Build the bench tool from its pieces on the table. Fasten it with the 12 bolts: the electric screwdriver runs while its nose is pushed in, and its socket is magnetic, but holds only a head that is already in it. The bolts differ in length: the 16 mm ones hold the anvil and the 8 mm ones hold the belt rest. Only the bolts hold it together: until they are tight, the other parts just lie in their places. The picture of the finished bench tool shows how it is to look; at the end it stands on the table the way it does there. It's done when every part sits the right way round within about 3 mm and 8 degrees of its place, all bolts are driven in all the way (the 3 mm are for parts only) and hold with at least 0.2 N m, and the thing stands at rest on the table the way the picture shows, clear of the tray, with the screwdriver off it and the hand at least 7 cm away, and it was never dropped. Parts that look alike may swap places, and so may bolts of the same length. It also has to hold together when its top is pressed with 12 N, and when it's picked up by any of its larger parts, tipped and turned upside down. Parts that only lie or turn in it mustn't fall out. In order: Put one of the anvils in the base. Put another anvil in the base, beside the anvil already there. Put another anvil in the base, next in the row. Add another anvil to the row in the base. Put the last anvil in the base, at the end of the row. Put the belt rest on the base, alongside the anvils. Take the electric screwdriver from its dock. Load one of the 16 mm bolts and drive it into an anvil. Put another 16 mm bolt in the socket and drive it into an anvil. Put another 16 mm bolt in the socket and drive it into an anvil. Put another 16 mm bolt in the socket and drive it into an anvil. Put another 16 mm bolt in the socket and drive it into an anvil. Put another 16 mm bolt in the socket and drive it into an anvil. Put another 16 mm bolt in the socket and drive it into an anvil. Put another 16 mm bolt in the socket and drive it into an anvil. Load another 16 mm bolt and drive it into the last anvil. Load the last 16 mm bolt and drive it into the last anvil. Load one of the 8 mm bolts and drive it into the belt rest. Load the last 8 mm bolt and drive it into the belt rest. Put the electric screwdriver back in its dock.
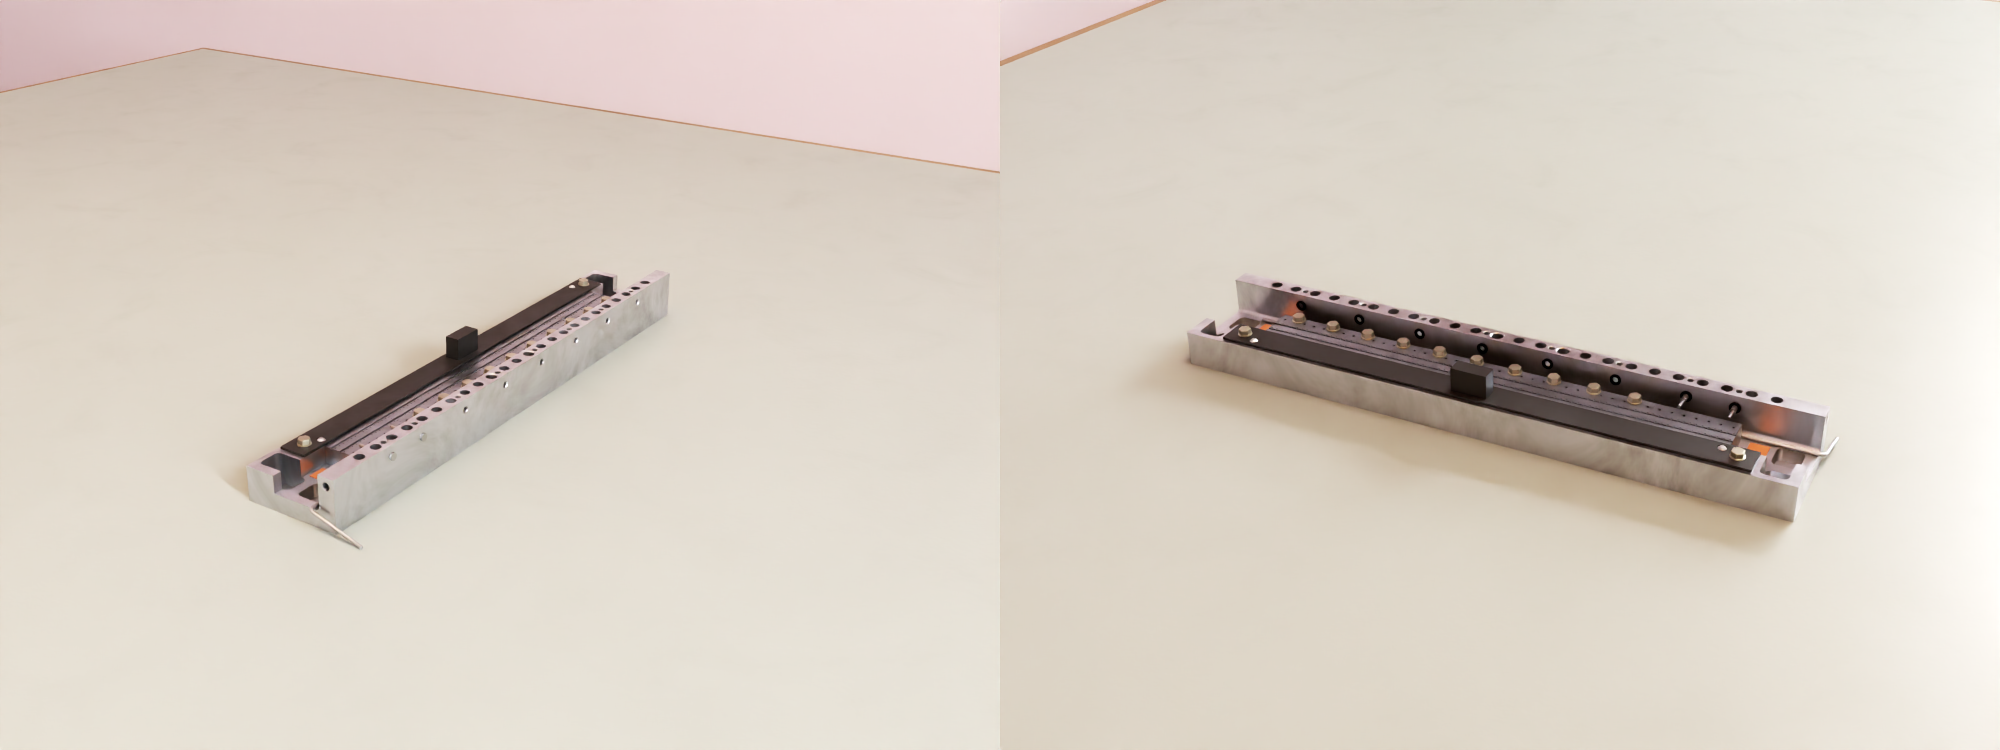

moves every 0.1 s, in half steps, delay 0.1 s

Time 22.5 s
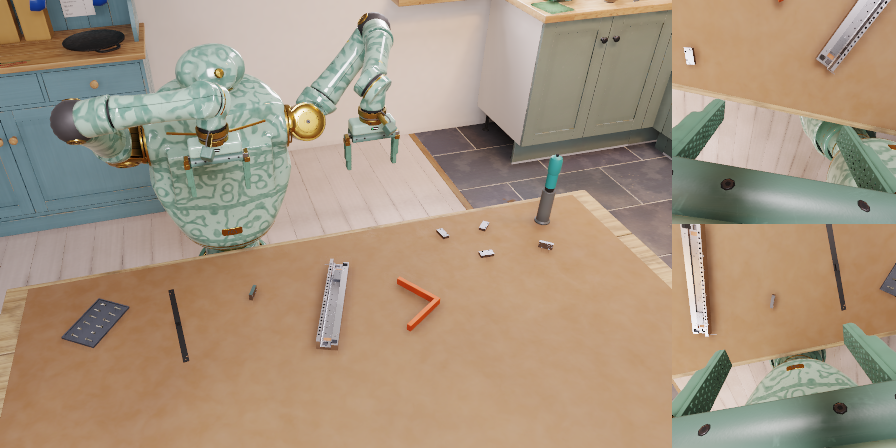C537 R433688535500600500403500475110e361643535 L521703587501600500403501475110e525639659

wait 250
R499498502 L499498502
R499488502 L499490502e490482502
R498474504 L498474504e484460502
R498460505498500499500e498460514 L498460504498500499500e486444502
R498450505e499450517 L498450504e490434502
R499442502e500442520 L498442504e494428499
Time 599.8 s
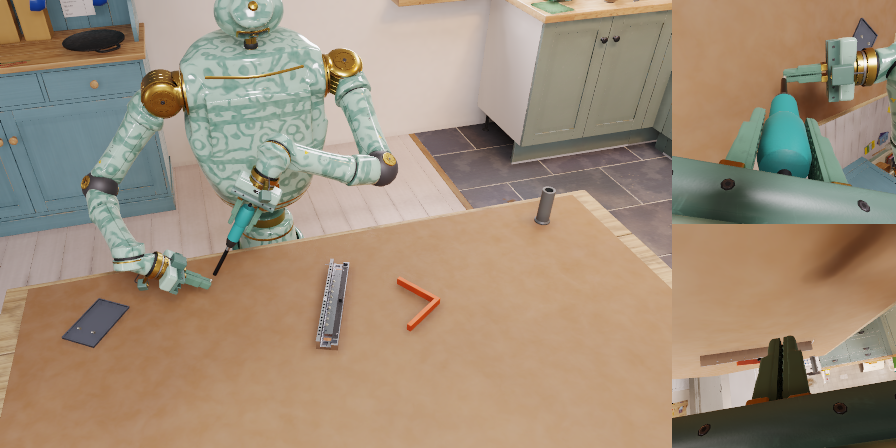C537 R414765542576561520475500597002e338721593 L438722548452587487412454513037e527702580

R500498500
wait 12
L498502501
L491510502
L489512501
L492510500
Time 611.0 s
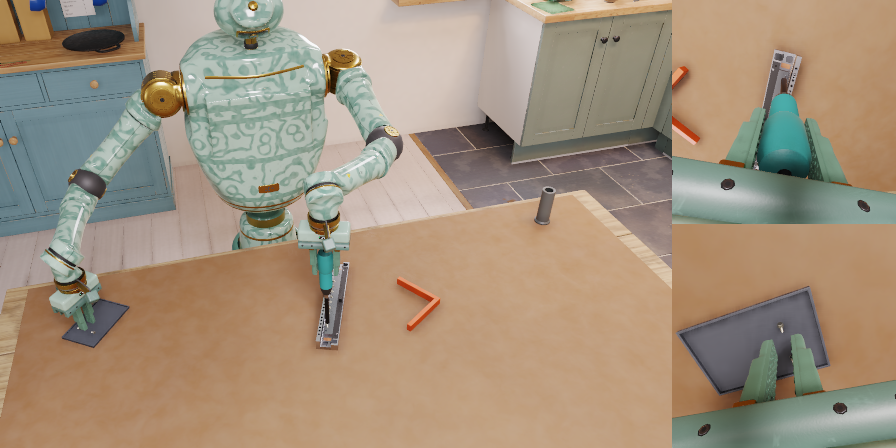C537 R342772513500600500457500410016e334714585 L491727509500600499400500509037e528680572

hold
hold
hold
hold
hold
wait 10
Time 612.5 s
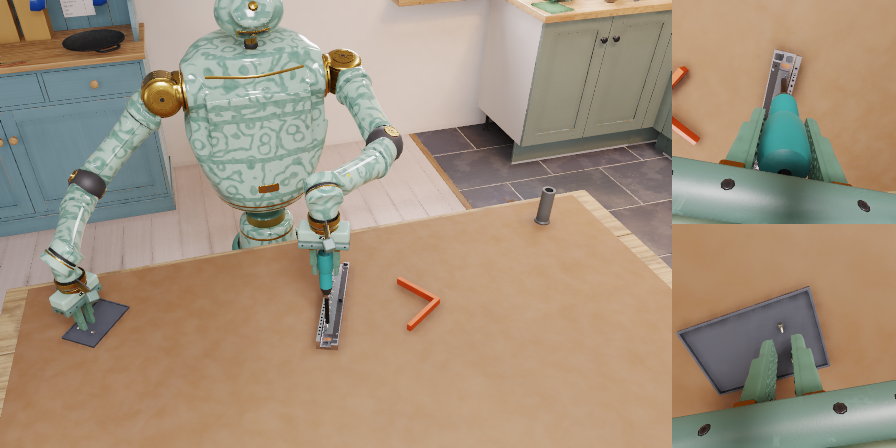C537 R342772513500600500457500410016e334714585 L491727509500600499400500509037e528680572

hold
L496498499
L494502498
L494504500
L496506501
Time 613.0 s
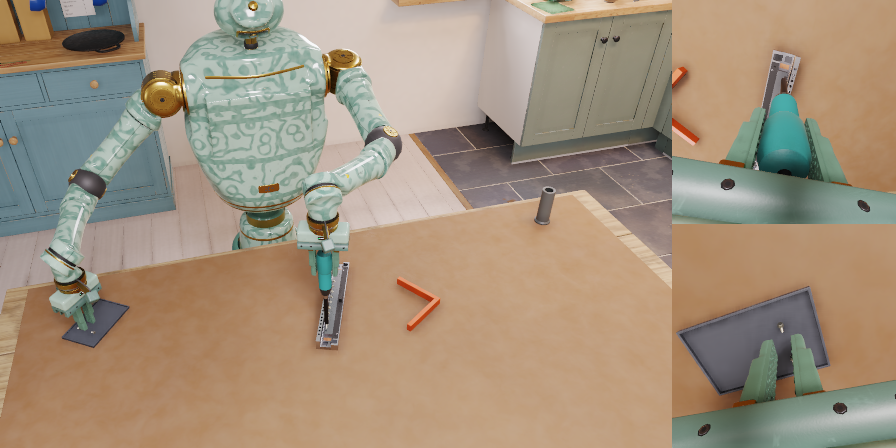C537 R342772513500600500457500410016e334714585 L491727508500600499400500509037e527680571

L498504501
L499502502
L501502502
L501502502
hold
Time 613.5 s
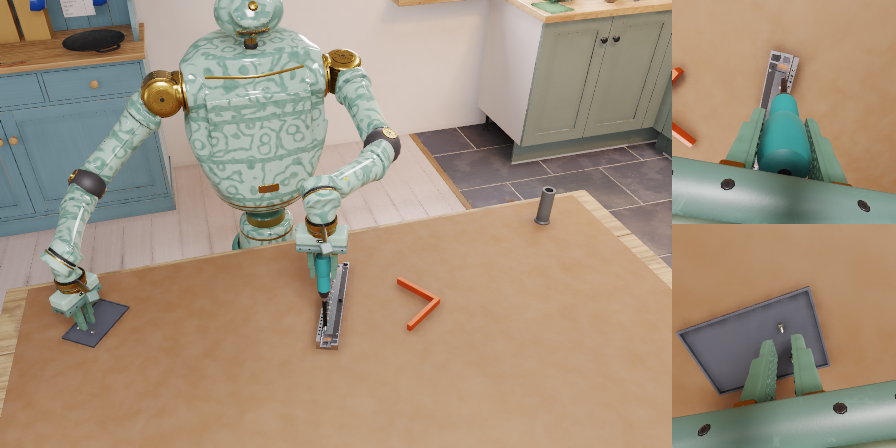C537 R342772513500600500457500410016e334714585 L490729508500600499400500509037e527681571

L501500502
L502504501
L500506500
L499504502
L499502502
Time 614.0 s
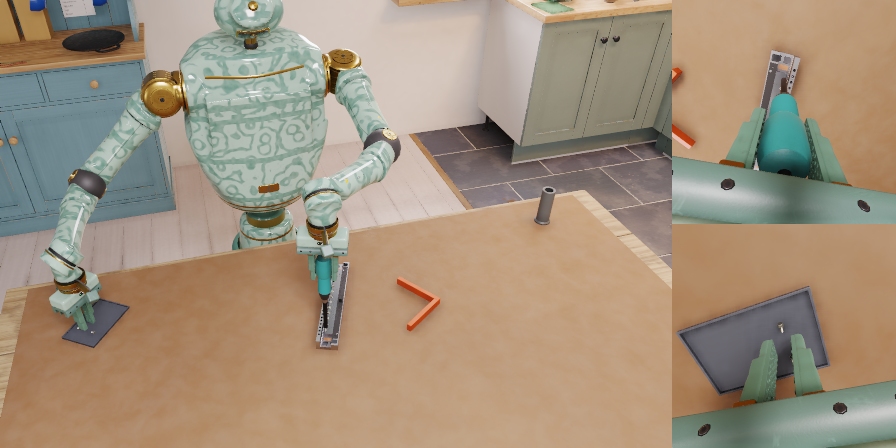C537 R342772513500600500457500410016e334714585 L490731508500600499400500509037e527682572

L499500502
hold
hold
hold
R500498500498500499496
R500502500 L500502500
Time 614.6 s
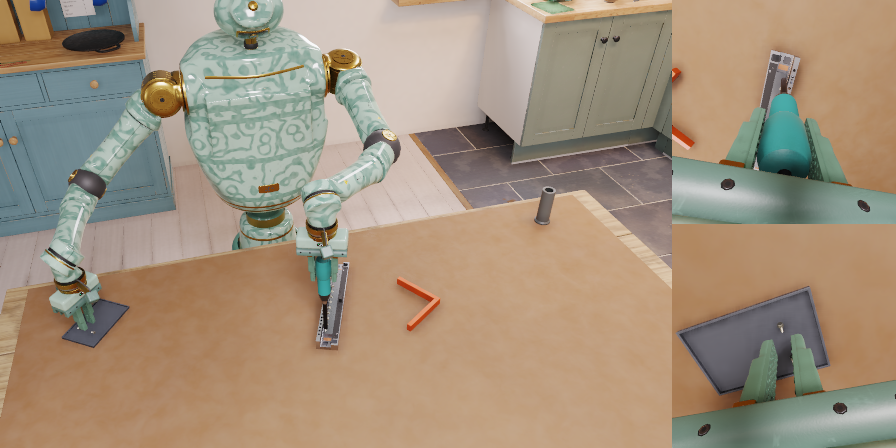C537 R342772513500600500457500410014e334714585 L490732509500600499400500509037e527683572

R501506502 L500506500
R501512504 L499510502
R499516504500502500500 L501512502
R499516502 L501512502
R504512501
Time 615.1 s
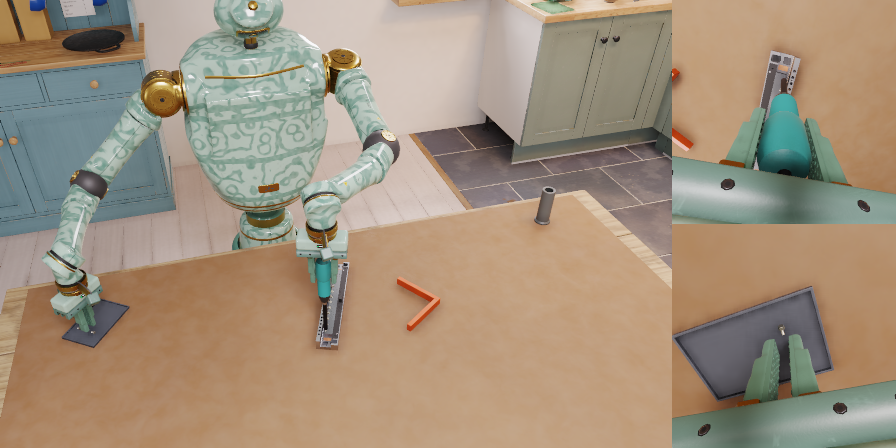C537 R342774514500600500456500410012e334715586 L490733509500600499400500509037e526683572

R504510501
R502508501 L502508501
R500506500 L500510500
hold
R502502499
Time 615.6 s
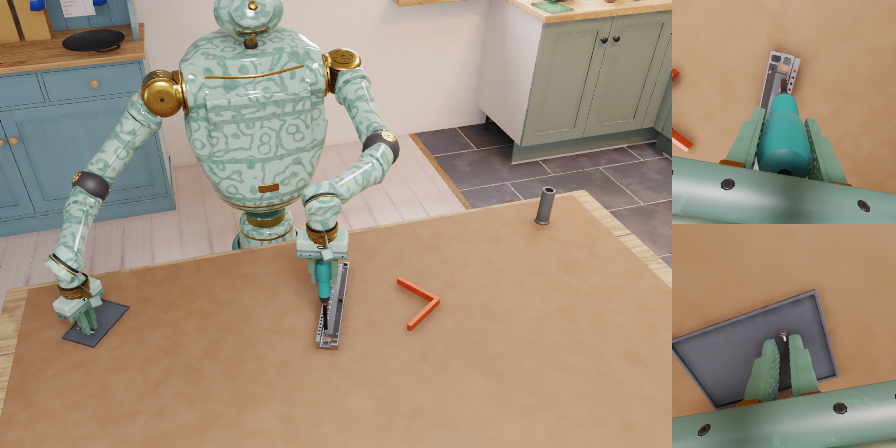C537 R343777514500600500456500410012e335716586 L490733509500600499400501509037e526684572

R502502499500500500503
hold
R500498500500500500495 L502510501
hold
hold
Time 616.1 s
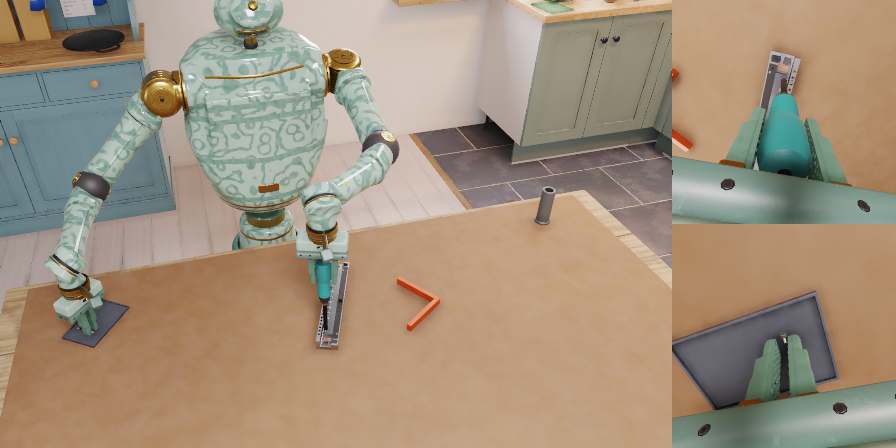C537 R343777514501600500456500410010e336716586 L490734508500600499400500509037e526684572

hold
hold
R500500500500500500497 L499510502
hold
R500500500500500500497
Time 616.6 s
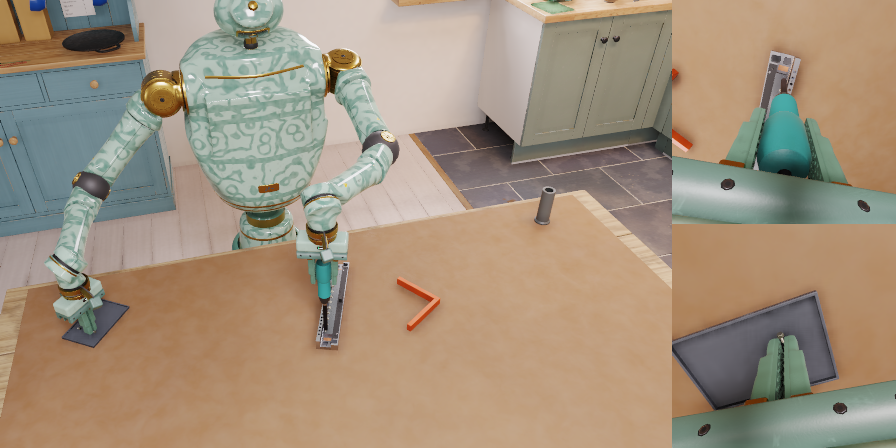C537 R343777514501600500456500410004e336716586 L490734509500600499400501509037e526684572

hold
L499510502
hold
L499512502
R501500498500500500504
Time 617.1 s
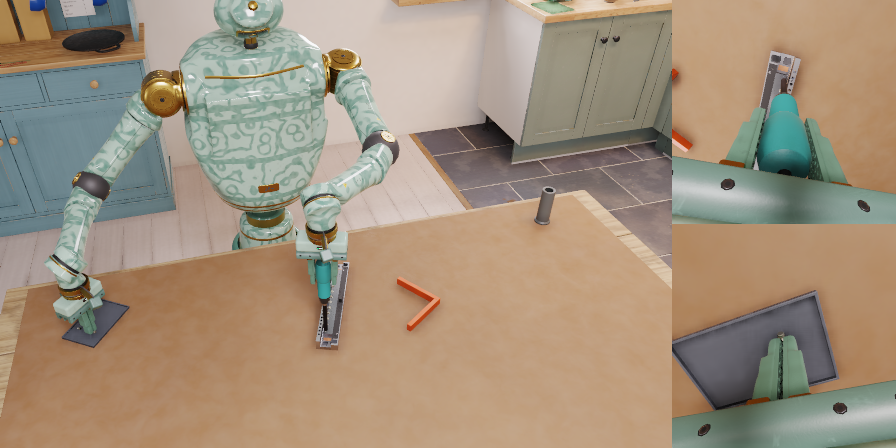C537 R343777514501600500456500410002e336716586 L490734509501600499400501509037e526684572

hold
hold
L499512502
hold
L500514500
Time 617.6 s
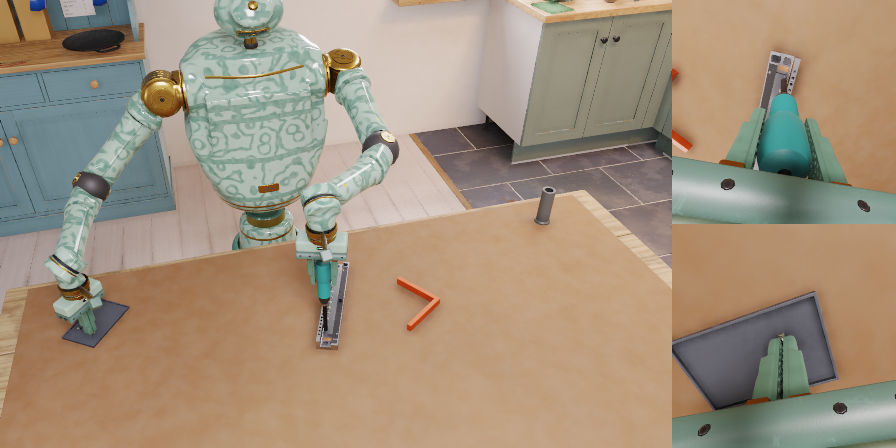C537 R343777514501600500456500410002e336716586 L490734509501600499400501509037e526684572

hold
hold
hold
L501512502
hold
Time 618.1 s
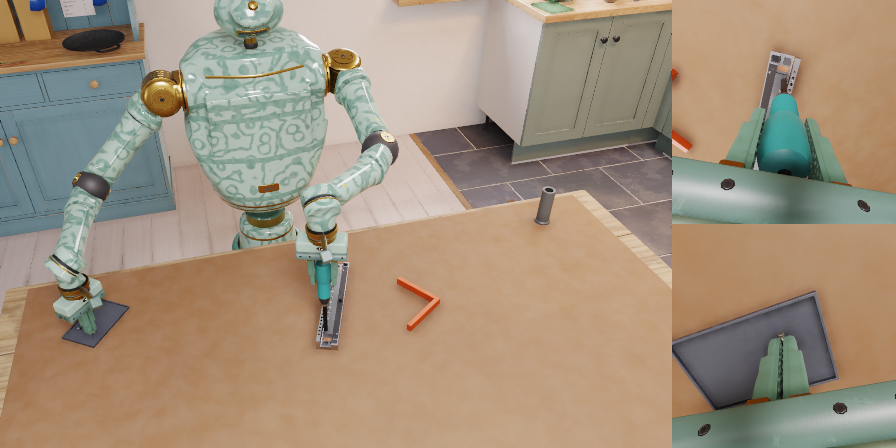C537 R343777514501600500456500410002e336716586 L490734509501600499400501509037e526684572

hold
hold
hold
hold
hold
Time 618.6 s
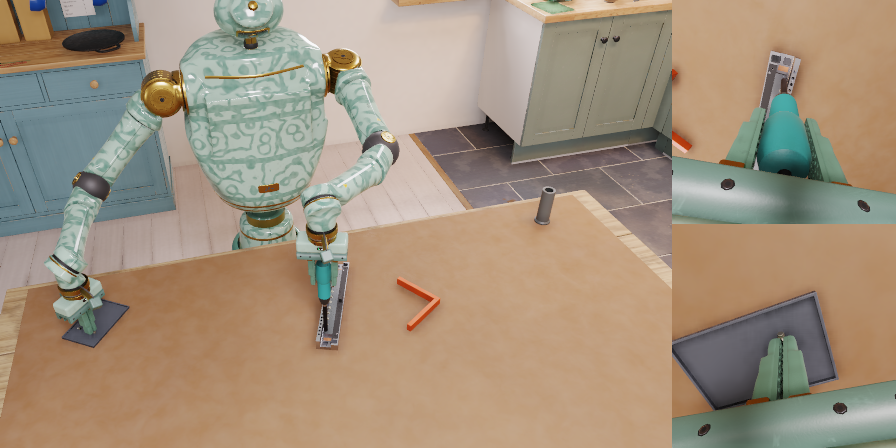C537 R343777514501600500456500410002e336716586 L490735509500600499400501509037e526684572

hold
hold
hold
hold
hold
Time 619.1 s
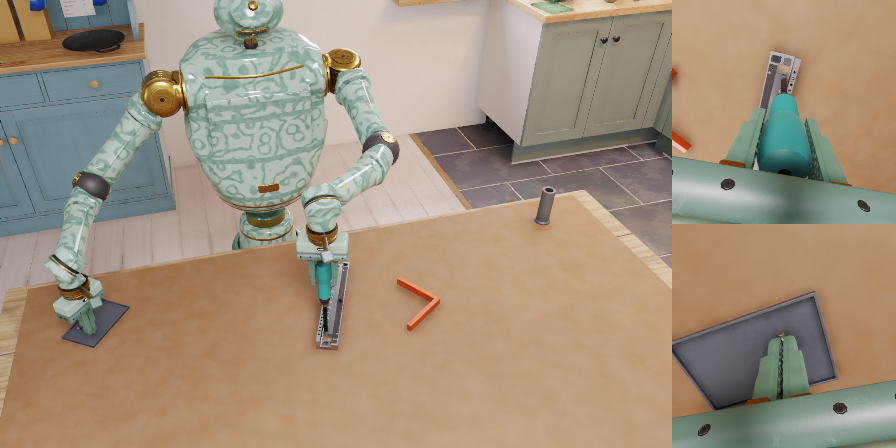C537 R343777514501600500456500410002e336716586 L490735509500600499400500508037e526684572

hold
hold
hold
R500500500500500500514
R500500500500500500507
hold
